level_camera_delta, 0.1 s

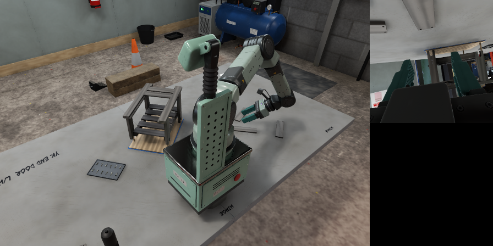R 295 792 1067, -80 58 13, -16 0 -99, 60. Camera 1644, -1 61 79, 100 2 0

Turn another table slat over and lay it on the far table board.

R510522499500504502500
